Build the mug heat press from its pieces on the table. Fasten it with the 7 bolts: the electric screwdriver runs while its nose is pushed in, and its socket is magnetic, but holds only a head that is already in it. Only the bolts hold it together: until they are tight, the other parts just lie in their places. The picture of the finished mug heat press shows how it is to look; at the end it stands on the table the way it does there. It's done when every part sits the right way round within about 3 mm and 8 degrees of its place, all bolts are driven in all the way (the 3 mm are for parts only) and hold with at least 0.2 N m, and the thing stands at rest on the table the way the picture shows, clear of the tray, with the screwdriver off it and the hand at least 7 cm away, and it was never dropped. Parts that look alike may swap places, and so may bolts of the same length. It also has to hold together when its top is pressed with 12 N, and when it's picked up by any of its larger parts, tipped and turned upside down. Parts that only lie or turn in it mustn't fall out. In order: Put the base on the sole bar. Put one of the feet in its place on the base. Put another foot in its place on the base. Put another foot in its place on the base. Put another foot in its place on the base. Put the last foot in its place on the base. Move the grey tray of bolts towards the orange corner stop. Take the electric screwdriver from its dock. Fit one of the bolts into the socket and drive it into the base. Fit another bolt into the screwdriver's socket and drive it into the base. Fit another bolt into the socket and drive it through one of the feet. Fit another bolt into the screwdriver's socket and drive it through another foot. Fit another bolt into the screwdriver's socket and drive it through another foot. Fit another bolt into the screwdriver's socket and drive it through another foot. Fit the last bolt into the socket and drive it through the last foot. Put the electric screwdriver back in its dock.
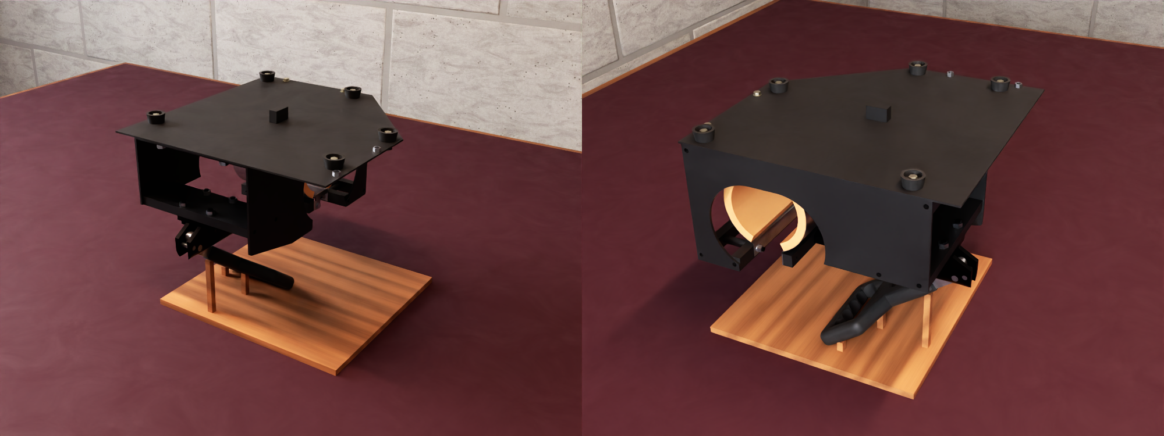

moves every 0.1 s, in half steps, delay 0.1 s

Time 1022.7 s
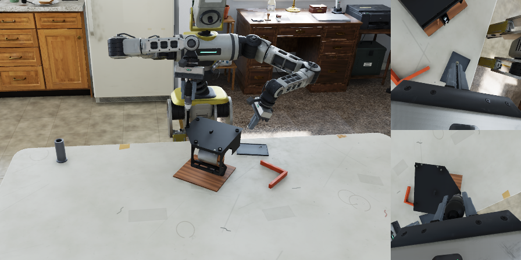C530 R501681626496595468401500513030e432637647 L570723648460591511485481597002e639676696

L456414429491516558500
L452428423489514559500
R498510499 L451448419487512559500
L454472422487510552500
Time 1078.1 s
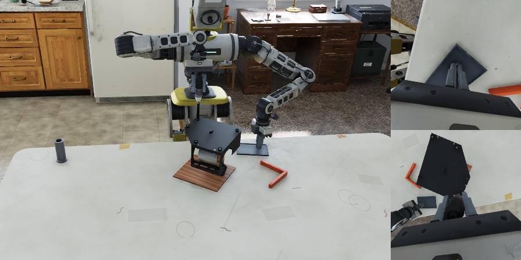C530 R512680642504595468401500488030e439634645 L586761666497600498541500409002e640691714

hold
R499504504
hold
R497504503
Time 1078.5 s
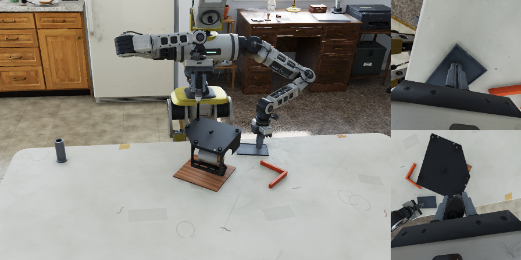C530 R512680643505594467401501488030e439634645 L586761666497600498541500409002e640691714

hold
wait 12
R498504499
R497504497
R497504497
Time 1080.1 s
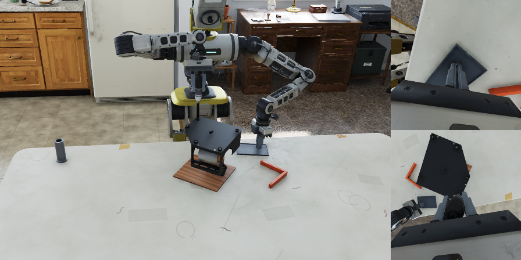C530 R512680643505594467401501488030e439634645 L586761666497600498541500409002e640691714

R498504496
hold
R501502496
R501502496
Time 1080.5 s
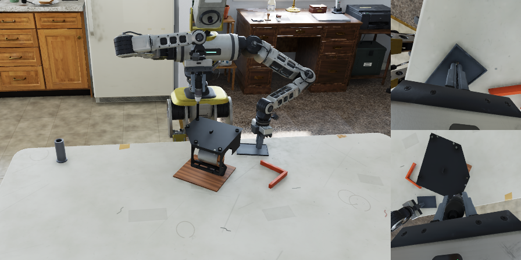C530 R512680642505595468401501488030e439634645 L586761666497600498541500409002e640691714

hold
R503502497497500500500
R501502498
R502502501
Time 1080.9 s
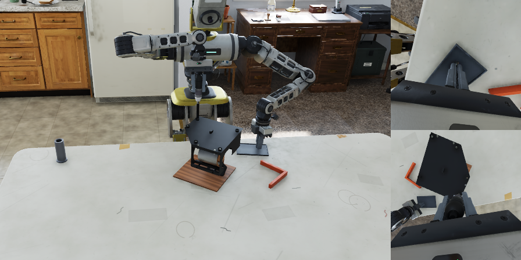C530 R512680642504595469401500487030e439634645 L586761666497600498541500409002e640691714

hold
R500502503
hold
R497504503
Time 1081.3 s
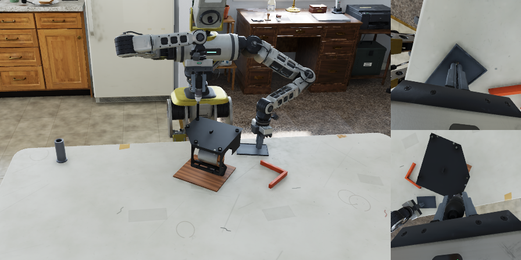C530 R512680643504594468401500488030e439634645 L586761666497600498541500409002e640691714

hold
R500504500
R500504497
R501504496
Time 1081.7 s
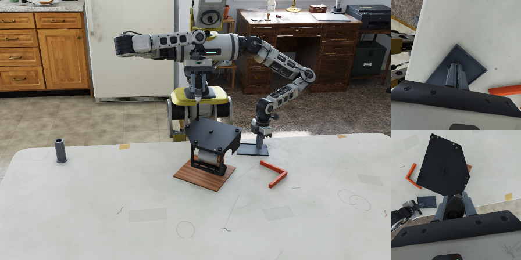C530 R512680643505594467401501488030e439634645 L586761666497600498541500409002e640691714

R500504494
R501504493
hold
R501502493
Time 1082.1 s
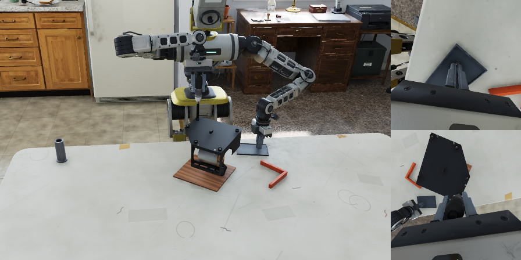C530 R512680642505595468401501487030e439634645 L586761666497600498541500409002e640691714

hold
hold
hold
hold
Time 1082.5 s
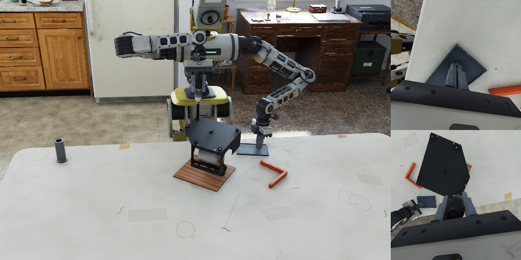C530 R512680642504595469401501487030e439634645 L586761666497600498541500409002e640691714

hold
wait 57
L501496498
R500506500 L501482498
R502508501 L497466495502510504500
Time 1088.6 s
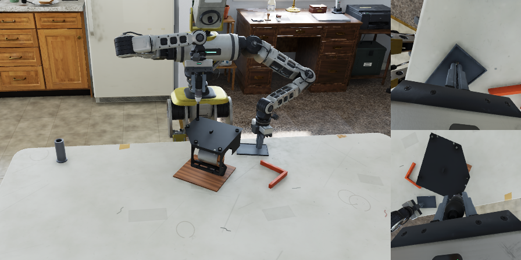C530 R512680642504595469401500487030e439634645 L586761666497600498541500409002e640691714

R503512500 L489456488502528510500
R501512498 L484450479499550517500
R501510496 L479444472495568525500
L476440467491580529500
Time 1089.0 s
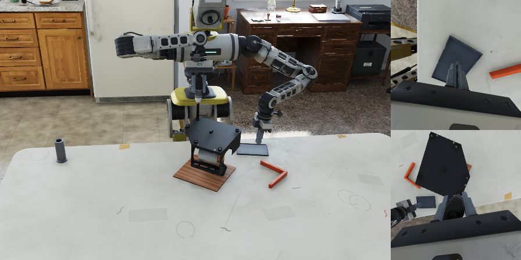C530 R512681642504595468401500488030e440634645 L583751663487599500515501401002e641688713

L474440465486584532500
R501508498 L472440466480584533500
L472440466474584533500
L470440464470582535500
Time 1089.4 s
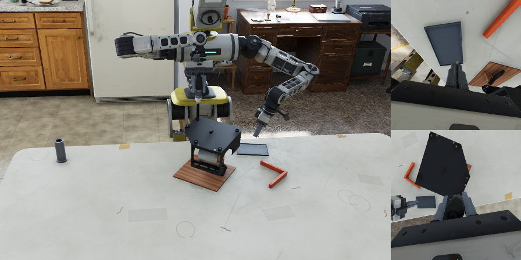C530 R512681642504595468401500488030e440635645 L577737656465594503456487411002e642684710

L471438463466580537500
R498508499 L470438461462578536500
L468436460456574536500
L468438463452570538500
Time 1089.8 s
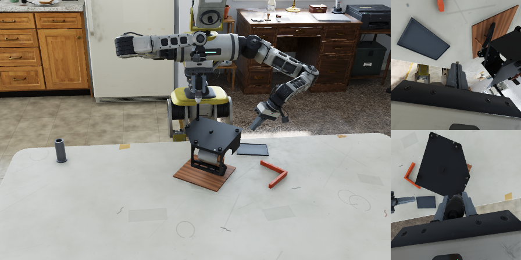C530 R512681642504595468401500488030e440635645 L571724648444583507424452456002e641684705

R501508498 L470440467448568537500
L470446467444564539500
L474450465441562539500
R500508497 L477454462438558539500
